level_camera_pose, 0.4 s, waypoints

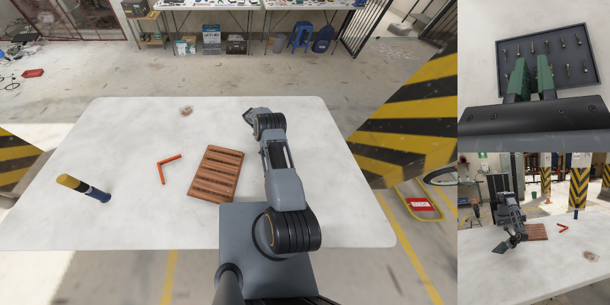R 240 699 533, 64 54 -55, -65 -1 -76, 13. Base. Camera 733, 0 83 55, 100 0 0
R560675383564554445435499424013 B500500500

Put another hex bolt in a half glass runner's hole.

R560677383563555446436499423013
